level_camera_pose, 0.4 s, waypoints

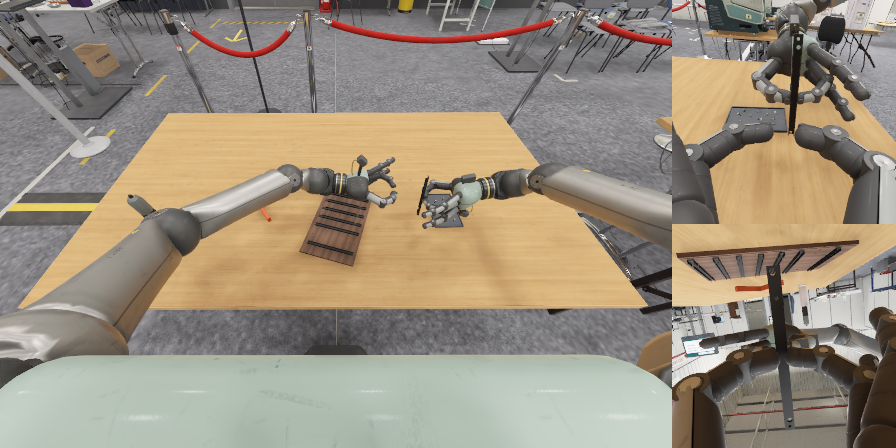R 248 497 432, -95 31 2, -5 -8 -100, 4, tips 0 -13 129, 23 78 145, 0 9 131, -23 78 145. L 171 477 451, 99 11 -5, -5 0 -100, 16, tips 0 18 129, 23 -101 131, 0 -16 131, -23 -102 129. Base. Head 0 55. Camera 634, 0 82 57, 100 0 0
R562624358405531502495492400004t500500500i500500500m500500500r500500500 L543619363599511495495500400016t500500500i500500500m500500500r500500500 B500500500 E500500

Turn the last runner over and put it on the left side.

R552624361401514500500499400000t500504498i500501500m500493496 Lt500501500i500498498
